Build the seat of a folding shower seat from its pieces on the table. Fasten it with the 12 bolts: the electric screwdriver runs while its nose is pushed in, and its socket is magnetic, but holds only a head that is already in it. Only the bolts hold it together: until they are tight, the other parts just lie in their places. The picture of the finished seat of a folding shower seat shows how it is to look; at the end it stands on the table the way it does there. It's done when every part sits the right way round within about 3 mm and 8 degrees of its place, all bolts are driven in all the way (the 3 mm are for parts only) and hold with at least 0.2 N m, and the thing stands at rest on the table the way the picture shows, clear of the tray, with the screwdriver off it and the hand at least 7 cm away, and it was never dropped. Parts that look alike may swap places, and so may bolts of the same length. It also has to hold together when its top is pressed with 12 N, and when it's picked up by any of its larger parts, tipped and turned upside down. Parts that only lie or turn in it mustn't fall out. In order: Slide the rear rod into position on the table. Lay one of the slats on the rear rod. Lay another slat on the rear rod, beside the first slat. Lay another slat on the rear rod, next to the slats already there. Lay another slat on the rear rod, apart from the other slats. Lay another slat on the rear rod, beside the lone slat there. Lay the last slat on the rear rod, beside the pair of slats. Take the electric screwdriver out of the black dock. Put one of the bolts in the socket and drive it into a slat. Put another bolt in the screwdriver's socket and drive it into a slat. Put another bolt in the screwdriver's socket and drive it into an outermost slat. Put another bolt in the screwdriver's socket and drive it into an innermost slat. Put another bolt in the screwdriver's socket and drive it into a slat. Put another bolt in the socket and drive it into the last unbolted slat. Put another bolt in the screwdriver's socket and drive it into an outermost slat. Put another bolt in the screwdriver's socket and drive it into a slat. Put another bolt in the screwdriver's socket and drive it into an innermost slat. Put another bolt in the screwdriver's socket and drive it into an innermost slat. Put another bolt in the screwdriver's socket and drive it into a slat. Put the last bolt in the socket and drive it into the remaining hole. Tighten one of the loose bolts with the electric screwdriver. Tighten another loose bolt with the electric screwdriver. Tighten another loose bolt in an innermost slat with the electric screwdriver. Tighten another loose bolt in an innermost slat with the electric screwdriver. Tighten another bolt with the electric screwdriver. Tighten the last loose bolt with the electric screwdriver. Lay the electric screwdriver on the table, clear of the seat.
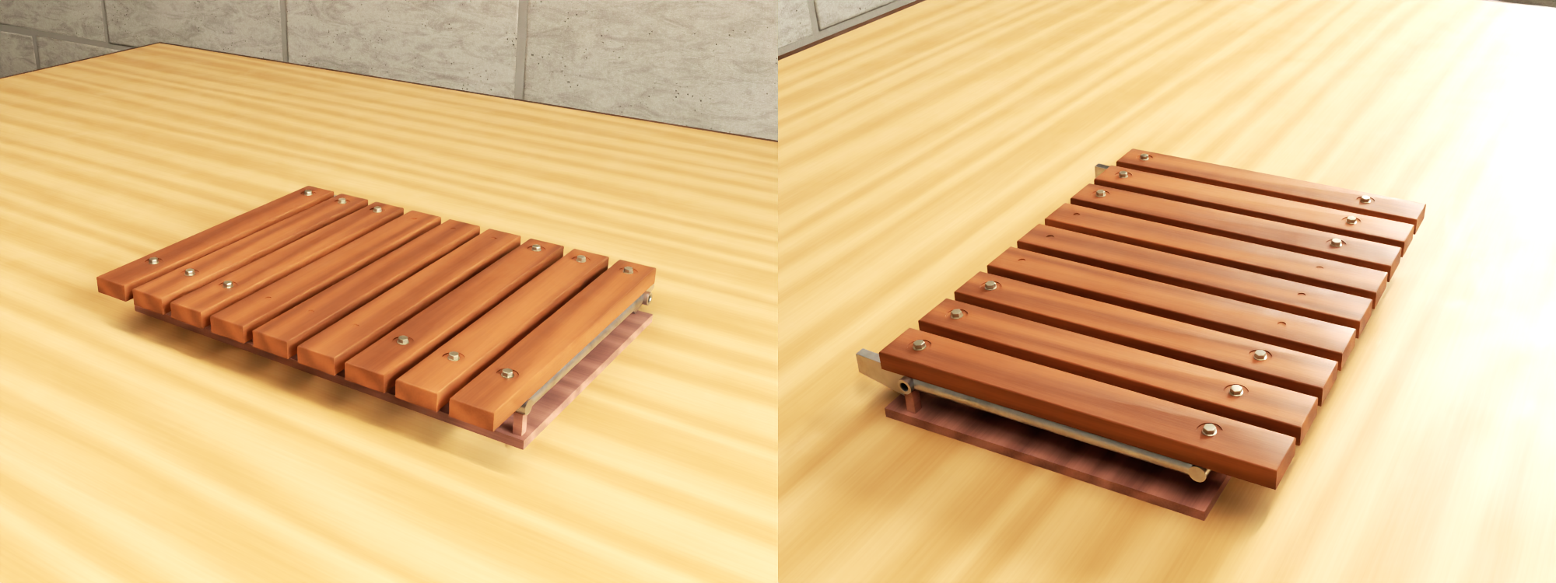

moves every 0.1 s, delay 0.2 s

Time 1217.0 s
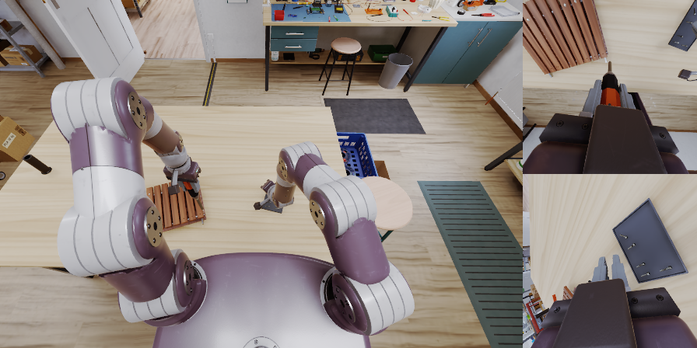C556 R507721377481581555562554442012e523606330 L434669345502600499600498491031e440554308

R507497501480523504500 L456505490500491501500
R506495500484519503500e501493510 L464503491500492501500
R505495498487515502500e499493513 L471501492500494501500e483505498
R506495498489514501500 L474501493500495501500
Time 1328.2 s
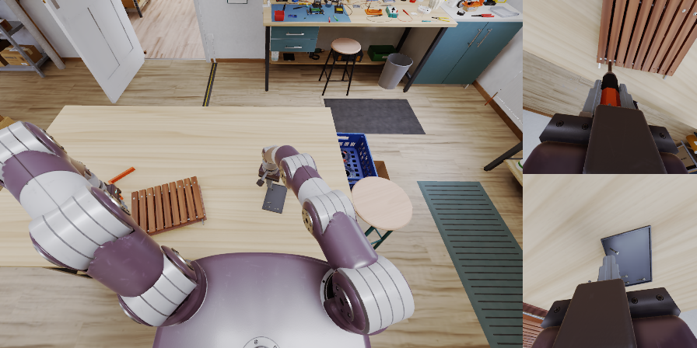C556 R509730385500600499590499455000e525628335 L374683331501600499595500530031e406570303

R500509498501512501500
R500507498500506500500
R500505498
hold
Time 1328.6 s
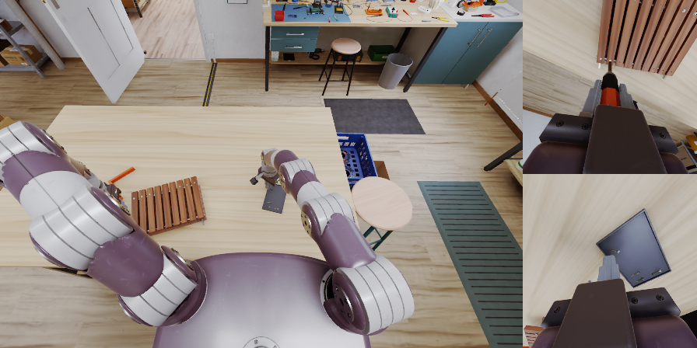C556 R509734385500600499575500434000e525633334 L374683331501600499595500530031e406570303

hold
hold
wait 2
R501499499
hold
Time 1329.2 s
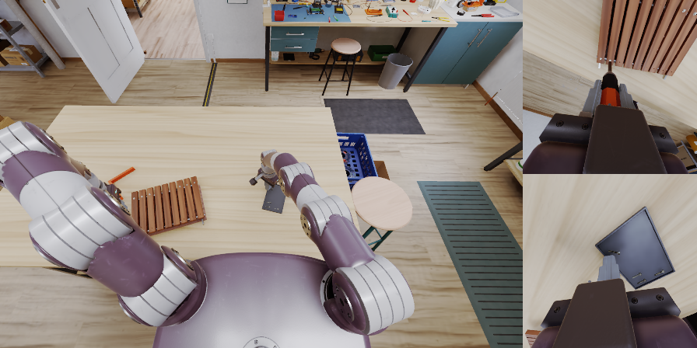C556 R508735385500600499575499434000e525634333 L374683331501600499595500530031e406570303

R501501499
R501502499
R501502499
R502502498
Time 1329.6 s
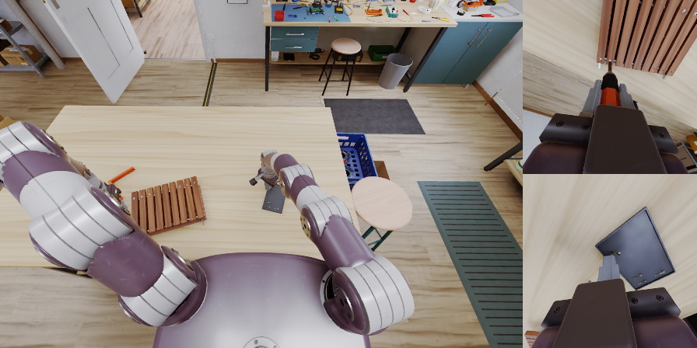C556 R508736385500600499575499434000e525636333 L374683331501600499595500530031e406570303

R504501497
R505499496
R504498496
R504498496
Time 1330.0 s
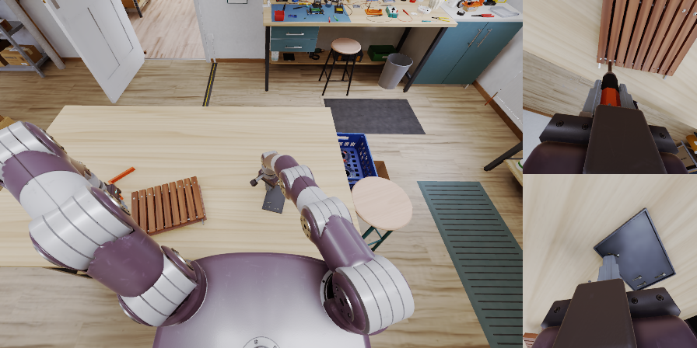C556 R509737384500600499575499434000e526636333 L374683331501600499595500530031e406570303

R504498496
R504498496
R505499495
R505499495
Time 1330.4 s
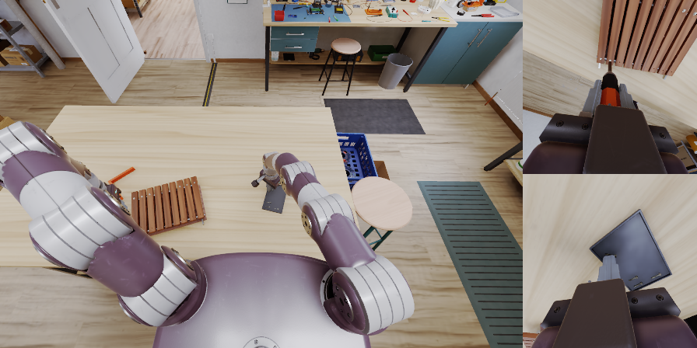C556 R511737383500600499575500434000e526633334 L374683331501600499595500530031e406570303

R504499496
R504499496
R504499496
R504499495
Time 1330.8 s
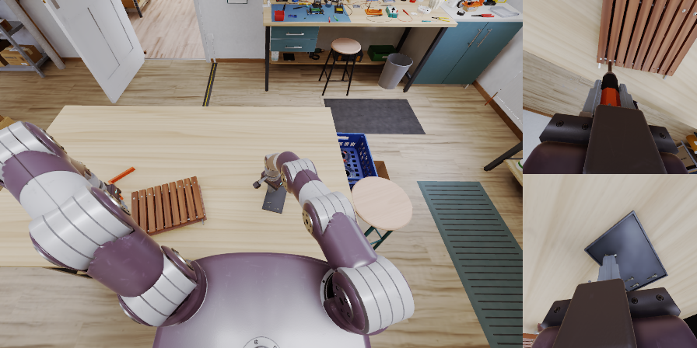C556 R512737382500600499575500434000e526631334 L374683331501600499595500530031e406570303

R504499496
R503499497
R502499498
hold
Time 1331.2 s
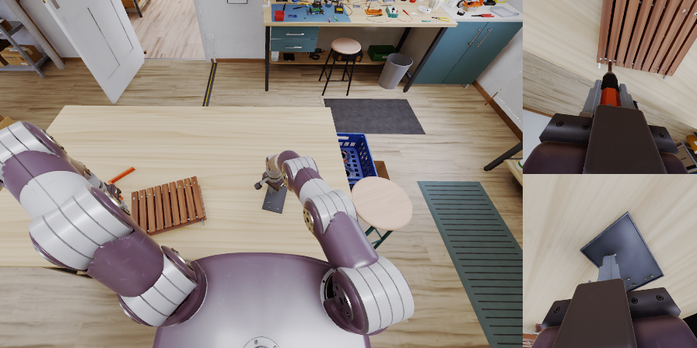C556 R513737381500600499575499434000e527629335 L374683331501600499595500530031e406570303

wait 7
R501498499
R501496499
R500493499
R499491499
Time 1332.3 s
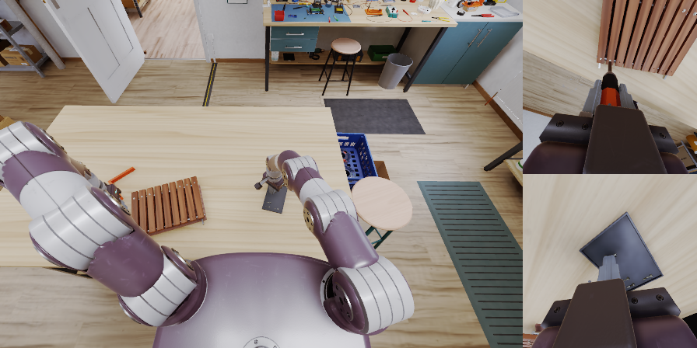C556 R514737381500600499575499434000e527628335 L374683331501600499595500530031e406570303

R500490499500502500500
R501489500500505500514
R502490499500510500512
R503491498500516500500
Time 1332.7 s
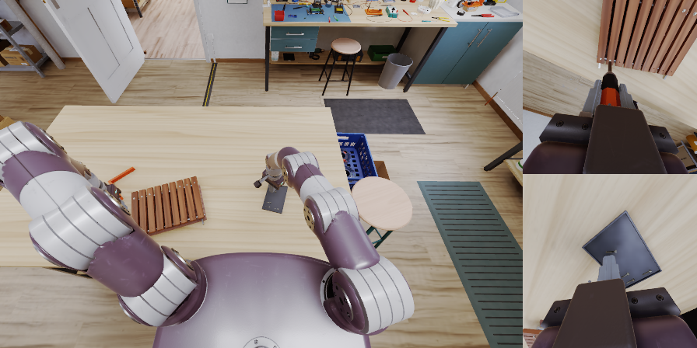C556 R513732381500600499572500431000e526623336 L374683331501600499595500530031e406570303

R504493497500523500500
R504495498500528500500
R504496497500531500500
R505496498500532500500
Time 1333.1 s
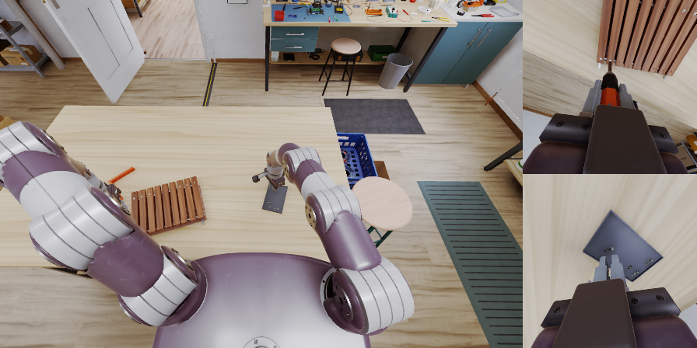C556 R514730380500600499545499411012e527620336 L374683331501600499595500530031e406570303

R505496498500533500500
R504496498500533500500
R504495498501532500500
R504495498501532500500
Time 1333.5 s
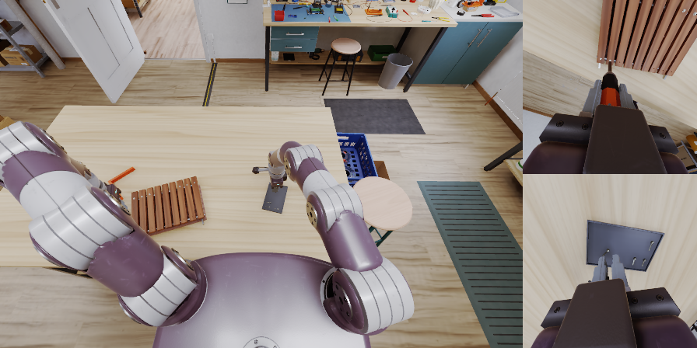C556 R516728380500600499496499400012e528618336 L374683331501600499595500530031e406570303

R504496498500533500500
R504496499500532500500
R504496499500529500500
R504497498500526500500
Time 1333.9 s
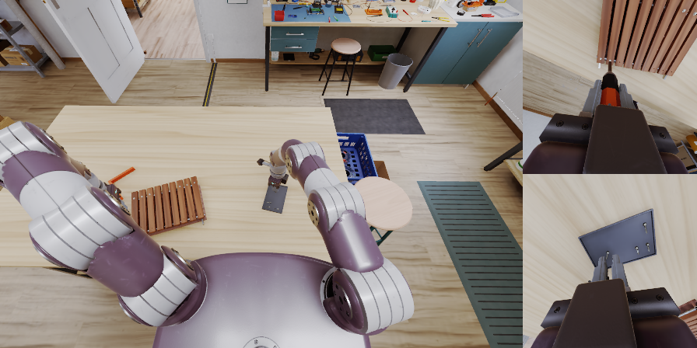C556 R517727380500600500448500414012e528615337 L374683331501600499595500530031e406570303

R503498498500520500500
R502498499500513500500
R502498499500507500500
hold
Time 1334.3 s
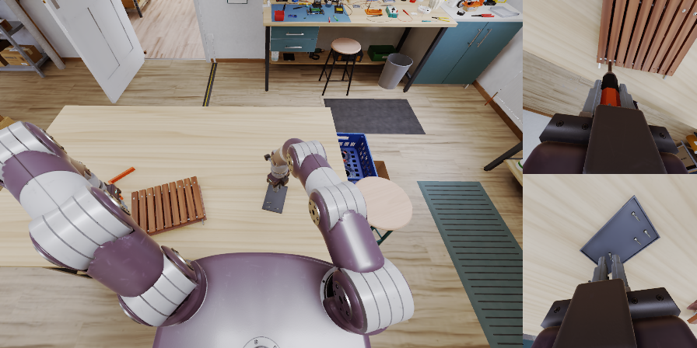C556 R518726379500600500426500433012e529615337 L374683331501600499595500530031e406570303

hold
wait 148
R500500499500500500497
R499503501500499500506
R497508505501498501500
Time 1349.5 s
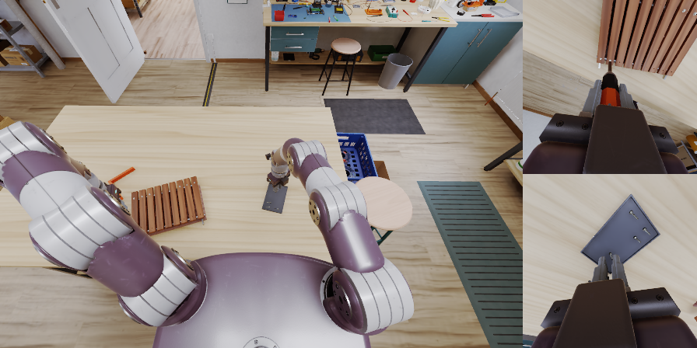C556 R518726379500600499423500436012e529614337 L374683331501600499595500530031e406570303

R494515507501497501500
R491519508500496500500
R493517507500496500500
R496512504
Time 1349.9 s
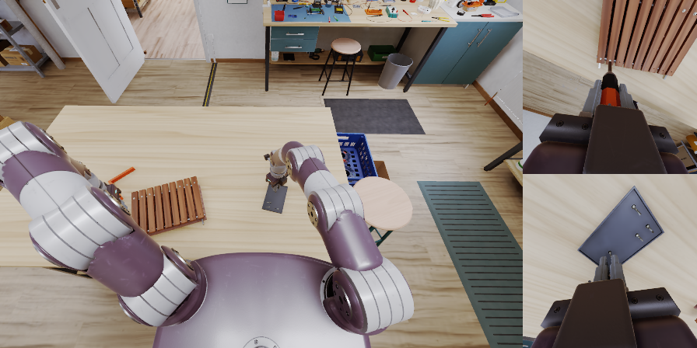C556 R516731382500600499425499433008e528625336 L374683331501600499595500530031e406570303

R499509501
R501507499
R501505499
R501503499
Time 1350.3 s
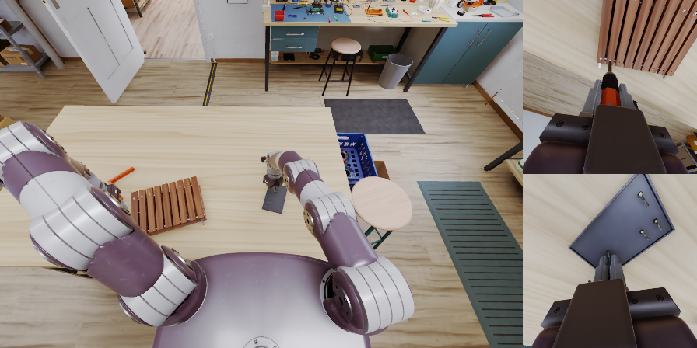C556 R514737384500600499427499431008e528633334 L374683331501600499595500530031e406570303

hold
hold
hold
hold
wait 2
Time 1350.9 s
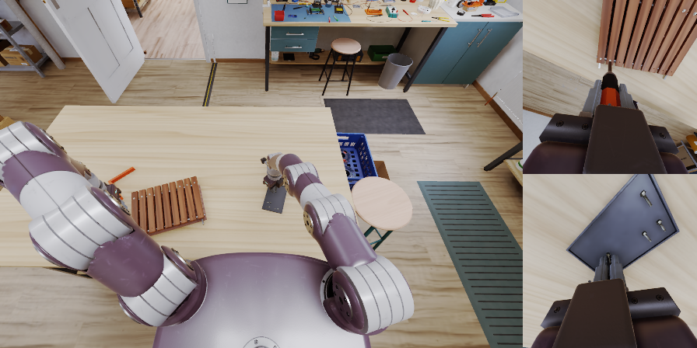C556 R514738384500600499427499431008e528634334 L374683331501600499595500530031e406570303

hold
hold
R501500499500499500492
hold
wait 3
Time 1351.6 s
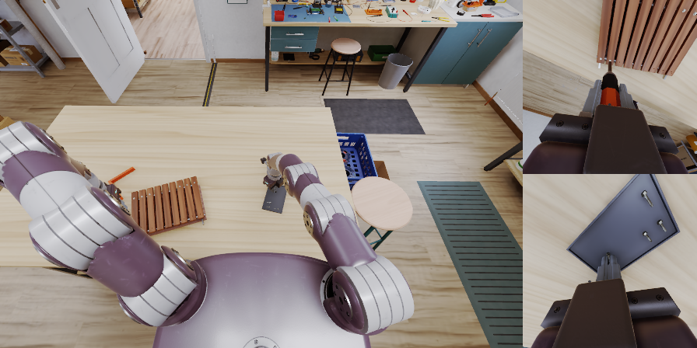C556 R514738384500600499428500431001e528635334 L374683331501600499595500530031e406570303

hold
hold
R501499498
R501498498
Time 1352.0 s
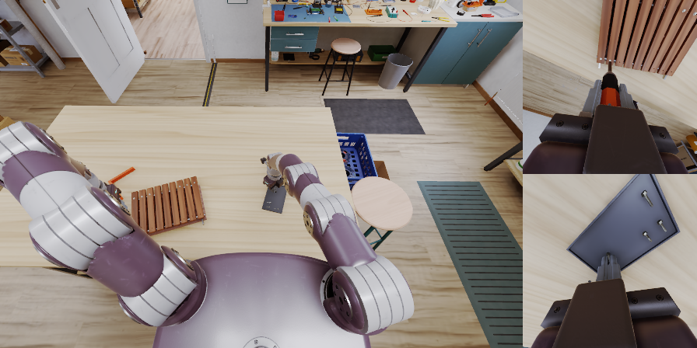C556 R514738384500600500428500431001e528635334 L374683331501600499595500530031e406570303

R501493498
R501486499
R501480499
R501476499
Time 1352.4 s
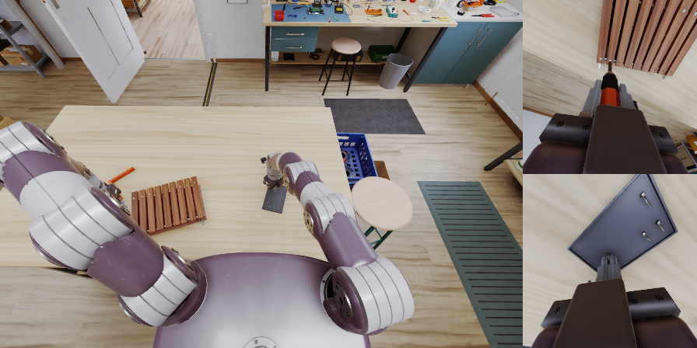C556 R514736384500600500428500431002e528633334 L374683331501600499595500530031e406570303

R501477498
R501483498
R501491499
R501496499
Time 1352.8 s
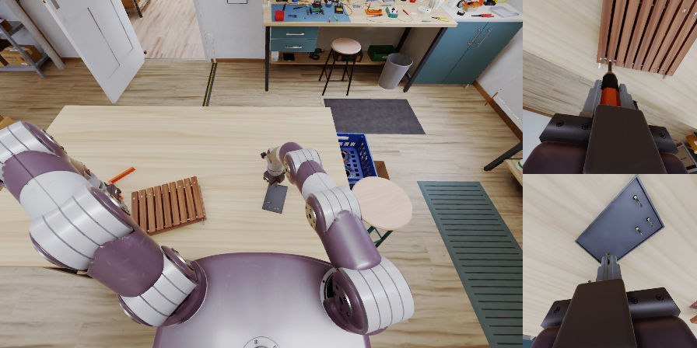C556 R514727384500600500428500431002e527620336 L374683331501600499595500530031e406570303

hold
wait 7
R501498499 L502497499
R501492499 L506496500
R501484499 L513495502
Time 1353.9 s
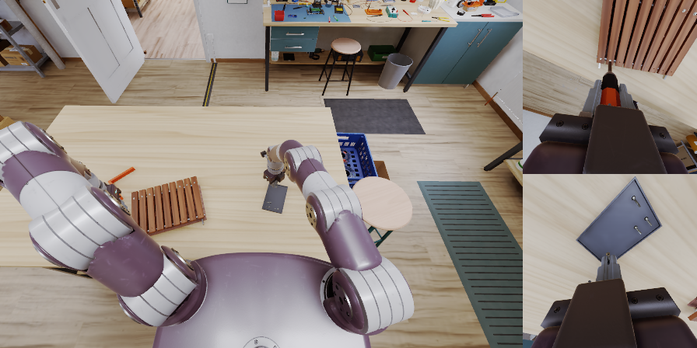C556 R514726384500600499428499431002e527619336 L374683331501600499595500530031e406570303

R502475498 L523494504
R502469498501499500500 L531492506
R501469499503495501500 L538491507
R499475499505489501500 L541491509
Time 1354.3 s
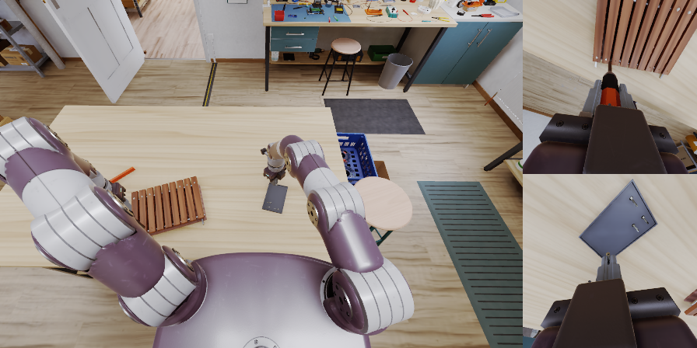C556 R515718384500600500428500431002e528608336 L382681332500600499595500530031e412566304

R497488499508483501500 L543491510
R496501499512478501500 L545490511
R496508498514474500500 L546489511
R495510497516472499500e497498499 L546490511
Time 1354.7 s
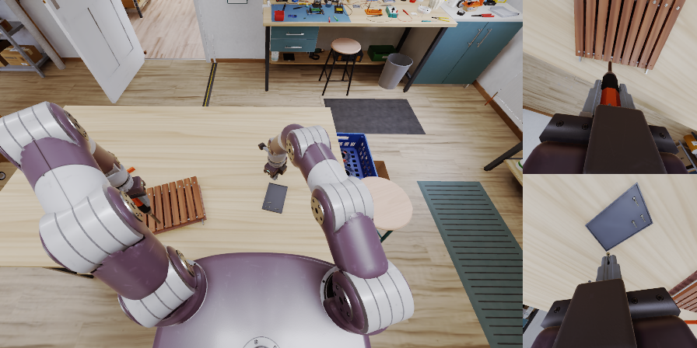C556 R513710384497599511444507418002e527599335 L399678337500600498595501530031e423561307

R494510496518471498500 L546490511e526493505
R494510496518471497500 L546491511
R495508495518472495500e499511491 L547491510
R494504495519473493500 L546489510e526494503
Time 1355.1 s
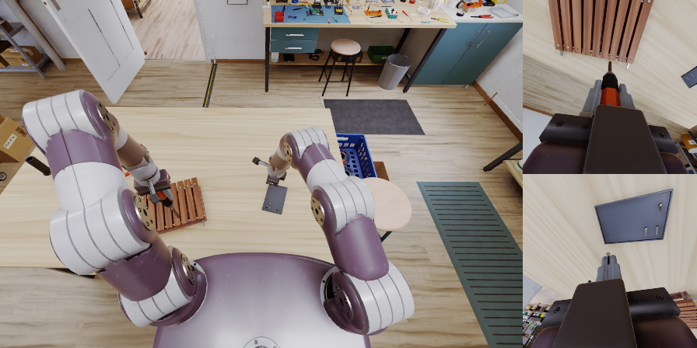C556 R511716383490594532484531406002e526600333 L419675342500600498595501530031e435558309

R494503493520474491500 L546490509
R493502494520475490500 L545490511
R493503492520475489500 L545491511
R493499491521476489500 L545490512
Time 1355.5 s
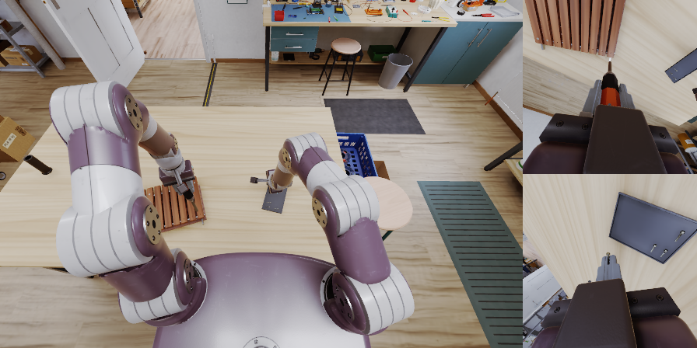C556 R508718382483583553526556421002e524604330 L439671347499600498595501530031e446555310

R494497489521477488500 L545491512
R494496487522478486500 L545491511500501499500
R493496486523480485500 L543491511500506499500
R493496485523481484500 L541491511501512499500
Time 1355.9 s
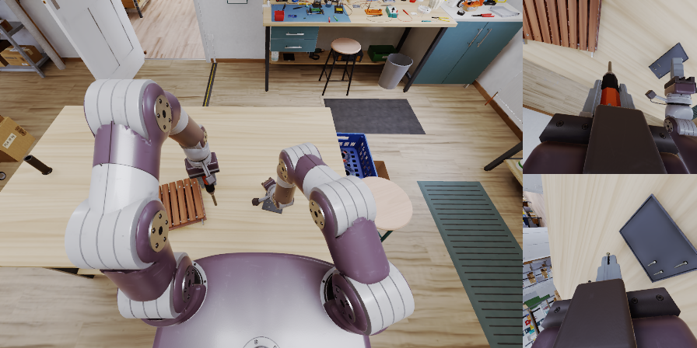C556 R505717378475567570561567457002e522611327 L458667352499600498595502530031e457555311

R492494483524482484500 L539492510501519499500
R492493481524483484500 L537493509500524499500
R492492479524484483500 L535494508500528499500
R491491477525485483500 L533494508500530500500
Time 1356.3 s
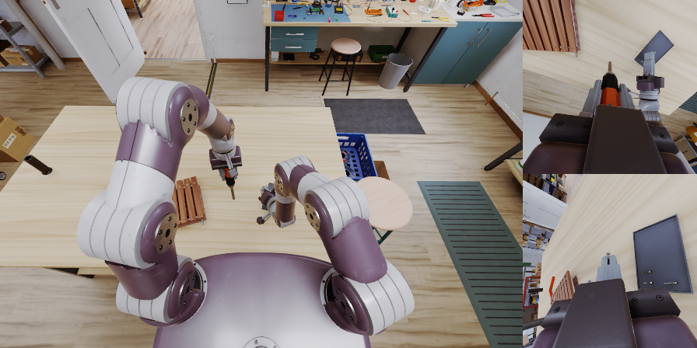C556 R501715371468548582583555501002e519620323 L475665357499600498600501508031e466556312

R491490475526486483500 L529495507501527500500
R490489475525487484500 L524496506501522499500
R489491480521489487500 L518496504500516499500
R488494488517492490500 L511496502500510500500
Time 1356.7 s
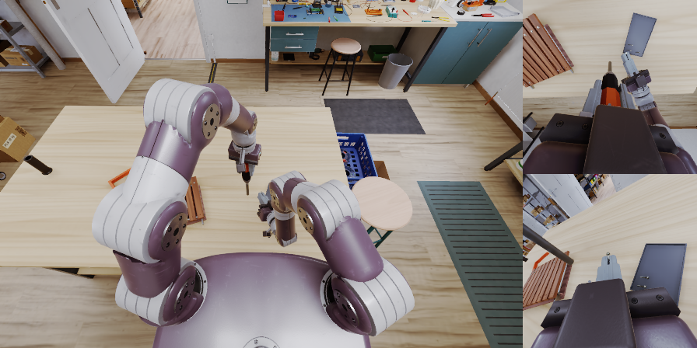C556 R497711361458526587590523536002e517629317 L489663361499600499594501467031e472558313

R489498496512495494500 L505497501500505500500
R491500503506497497500
R493500505502499498500
R496500505
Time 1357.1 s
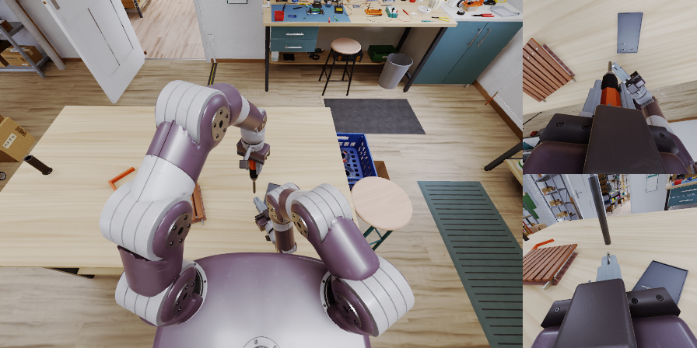C556 R492709357452512587587501548002e516635315 L493662362499600499589500455031e474559314

hold
hold
R500499499
hold
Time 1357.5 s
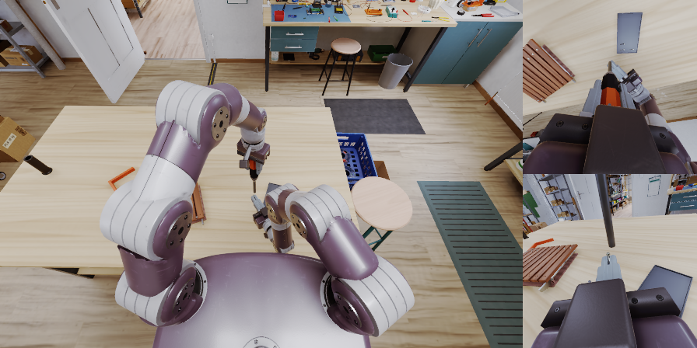C556 R491710359452512587587500549002e515634315 L493662362499600499589500455031e474559314

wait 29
L500499498
L499501497
L498501496
L497501495
L497502495
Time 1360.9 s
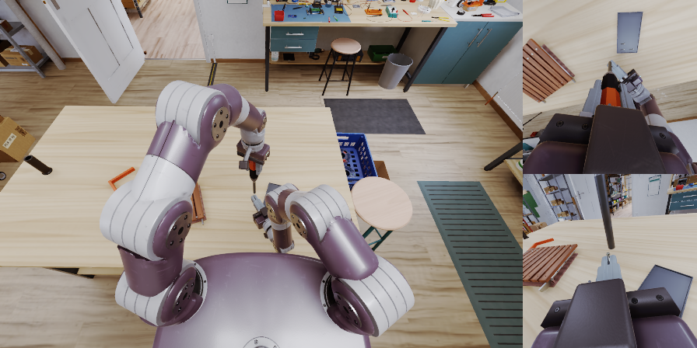C556 R491710359452512587587500549002e515634315 L493663362499600499589500455031e473559314

L498502495
L499500497
L500500499
L500500500
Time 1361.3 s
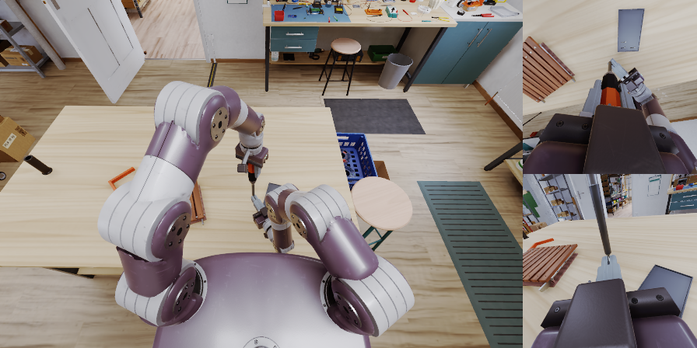C556 R491710359452512587587500549002e515634315 L492665360499600499589500455031e473559314

L500498499
hold
hold
hold
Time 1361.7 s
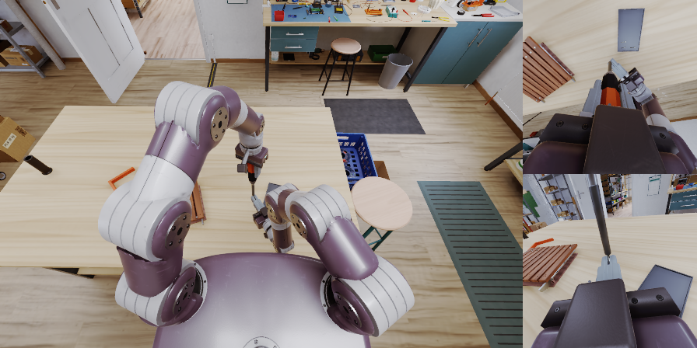C556 R491710359452512587587500549002e515634315 L492665360499600498589500455031e473559314

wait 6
L499498499
hold
L500499498
L501499498
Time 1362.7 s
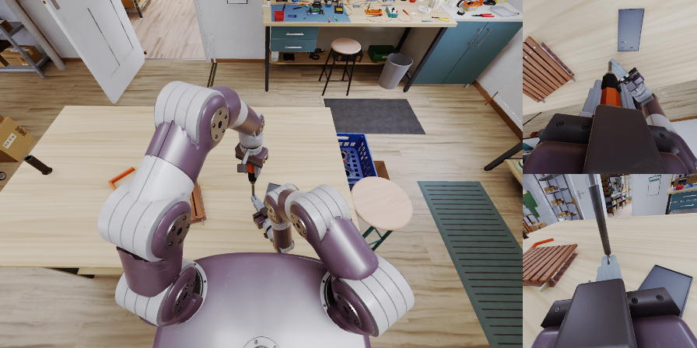C556 R491710359452512587587500549002e515634315 L491665360500600498589500455031e473559314

L501498498
L501498499
hold
L501499500
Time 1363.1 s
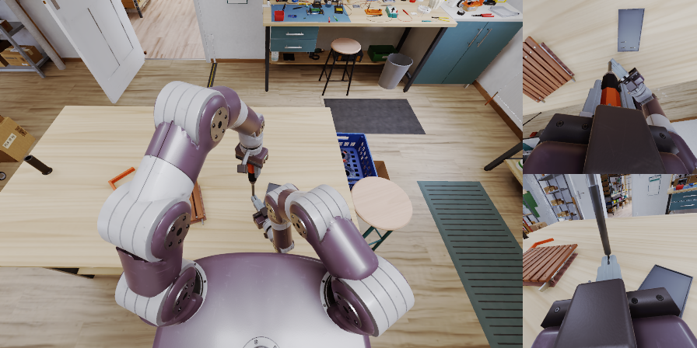C556 R491710359452512587587500549002e515634315 L492665360499600499589500455031e473559313

L500499501
hold
L499498499
L499498499501505500500
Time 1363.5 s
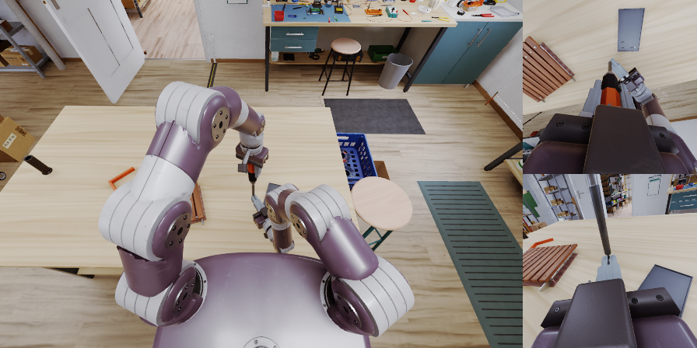C556 R491710359452512587587500549002e515634315 L492665360499600498589500455031e473559314

L500498498501512500500
L501499498501524500500
L501499498501538500500
L501498498501545500500
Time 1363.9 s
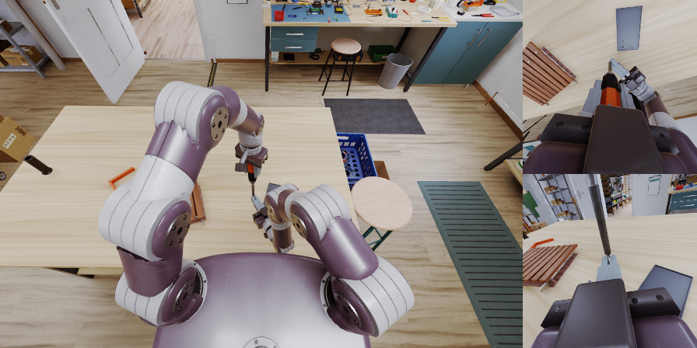C556 R491710359452512587587500549002e515634315 L492665360499600498582500443031e473559314

L501499498500547500500
L501499498500547500500
L500499498501546500500
L500499498500517500500
